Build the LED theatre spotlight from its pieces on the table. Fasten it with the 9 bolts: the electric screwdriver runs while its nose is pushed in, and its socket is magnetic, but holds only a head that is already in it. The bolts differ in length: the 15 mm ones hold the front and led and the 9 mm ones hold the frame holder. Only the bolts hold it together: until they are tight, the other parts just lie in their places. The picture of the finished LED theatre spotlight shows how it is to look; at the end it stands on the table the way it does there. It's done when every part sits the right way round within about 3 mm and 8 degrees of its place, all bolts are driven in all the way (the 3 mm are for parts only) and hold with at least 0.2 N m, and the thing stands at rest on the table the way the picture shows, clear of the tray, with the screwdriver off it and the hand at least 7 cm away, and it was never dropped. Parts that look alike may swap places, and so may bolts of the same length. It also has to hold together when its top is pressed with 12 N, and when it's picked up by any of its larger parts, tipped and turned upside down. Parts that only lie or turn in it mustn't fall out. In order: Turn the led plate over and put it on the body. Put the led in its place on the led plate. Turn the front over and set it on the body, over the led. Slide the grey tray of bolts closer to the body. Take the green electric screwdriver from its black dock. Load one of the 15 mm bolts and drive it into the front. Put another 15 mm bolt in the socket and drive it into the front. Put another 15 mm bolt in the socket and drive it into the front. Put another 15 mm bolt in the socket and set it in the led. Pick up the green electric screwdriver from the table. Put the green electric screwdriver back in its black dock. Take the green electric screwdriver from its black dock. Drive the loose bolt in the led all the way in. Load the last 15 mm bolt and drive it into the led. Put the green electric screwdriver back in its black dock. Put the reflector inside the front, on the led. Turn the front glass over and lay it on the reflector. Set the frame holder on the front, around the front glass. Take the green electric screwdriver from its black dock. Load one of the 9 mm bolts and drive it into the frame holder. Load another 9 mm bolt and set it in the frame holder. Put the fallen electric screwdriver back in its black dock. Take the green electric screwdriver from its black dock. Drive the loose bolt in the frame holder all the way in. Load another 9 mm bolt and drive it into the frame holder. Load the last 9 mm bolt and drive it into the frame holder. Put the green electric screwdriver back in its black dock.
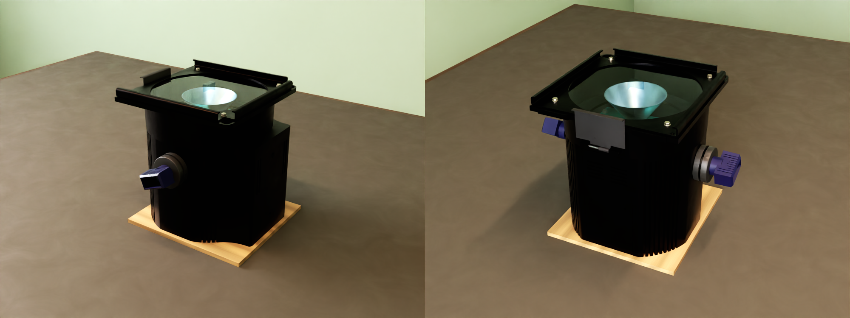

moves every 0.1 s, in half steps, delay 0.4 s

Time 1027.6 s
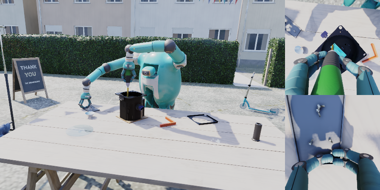C515 R375644668492599493434489426000t500493627i512508628m488507628e411562736 L473571631496600501599504488026t500521644i512478646m488478646e545504604

Ri500498500
Rt500501500i500499500
Ri500500501m500500501
Rm500499501
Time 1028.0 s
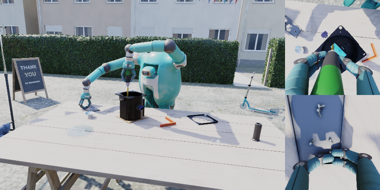C515 R376644669492599493434490426000t500494627i512506628m488506628e411562737 L473570631496600501599504488026t500521644i512478646m488478646e544504604

hold
Ri500499500
Rt500501500
Lm500516495
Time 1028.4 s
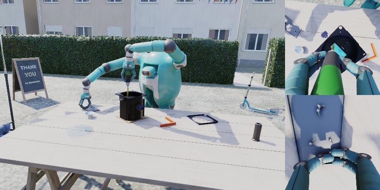C515 R376644668492599493434490426000t500495627i512506629m488506629e411562736 L473570631496600501599504488026t500521644i512478646m488478646e544504604

hold
Ri500499500m500499500
hold
hold
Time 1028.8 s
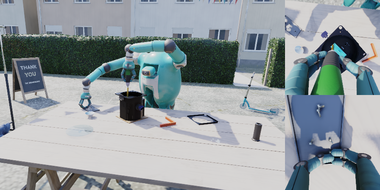C515 R376644668492599493434490426000t500495628i512505629m488505629e411562736 L473570631496600501599504488026t500521644i512478646m488478646e544504604

Ri500498499
hold
hold
Rt500502499
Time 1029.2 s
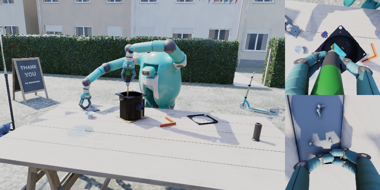C515 R376644668492599493434490426000t500495628i512505630m488505630e411562736 L473570631496600501599504488026t500521644i512478646m488478646e544504604

hold
Ri500499500
hold
hold
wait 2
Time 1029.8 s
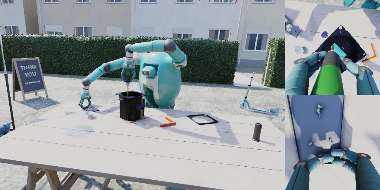C515 R376644668492599493434490426000t500495628i512505629m488505630e411562736 L473570631496600501599504488026t500521644i512478646m488478646e544504604

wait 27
R500496500
R502488501497502498500
R508468499489510492500
R520450499479518485500
R538438497467528474500
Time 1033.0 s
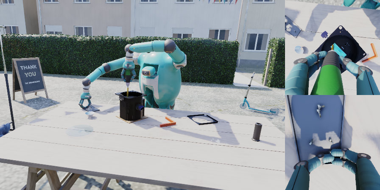C515 R376644669492599493434490426000t500495628i512505629m488505630e411562736 L473570631496600501599504488026t500521644i512478646m488478646e544504604

R554432496459536464500
R569436495456540458500
R579444494458538451500
R584452495461534448500m500498499e514502578
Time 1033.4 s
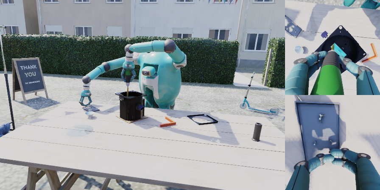C515 R378637668497599485428487431000t500495628i512505630m488505630e410560743 L473570631496600501599504488026t500521644i512478646m488478646e544504604

R585454493463532445500t500502499i500498499
R585456491465530442500t500503499m500497499
R583458489467526438500i500497499
R583458489469522437500t500503498
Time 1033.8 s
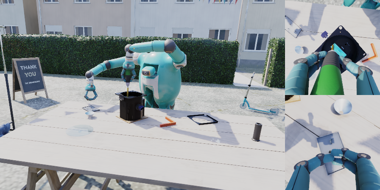C515 R393623667517587454410495458000t500495628i512505630m488505630e410558762 L473570631496600501599504488026t500521644i512478646m488478646e544504604

R585458491471518436500t500503498
R587456490474514433500m500497499
R586456489474510433500
R583458489475506434500
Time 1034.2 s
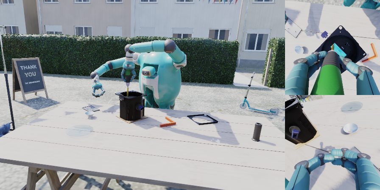C515 R412613664535561429406526477000t500496628i512505630m488504630e415562775 L473570631496600501599504488026t500521644i512478646m488478646e544504604

R577462490479502439500e563590505
R557472491485500455500e557578496
R536482494489498473500e545556492
R515490496494498488500
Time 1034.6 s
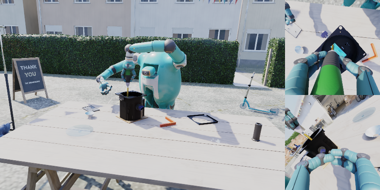C515 R430602662547525416426564478000t500496628i512504630m488504630e423575782 L473570631496600501599504488026t500521644i512478646m488478646e544504604

hold
hold
hold
hold
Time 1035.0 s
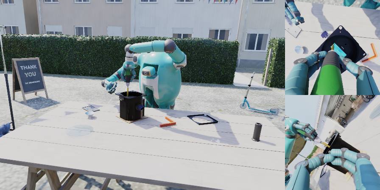C515 R443595660551498414451582470000t500496628i512504630m488504630e434590782 L473570631496600501599504488026t500521644i512478646m488478646e544504604

hold
hold
hold
hold
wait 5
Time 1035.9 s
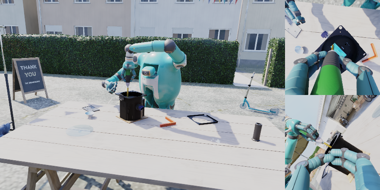C515 R444594660551496414452582468000t500496628i512504630m488504630e435591782 L473570631496600501599504488026t500521644i512478646m488478646e544504604

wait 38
L500502500
L500496500
L501484498
L501466498
R502500497501500498500 L498444499
R509500487502500497500 L495430504
R516502477503500492500 L487426508503500502500
R520502468504500491500 L466442520510500507500
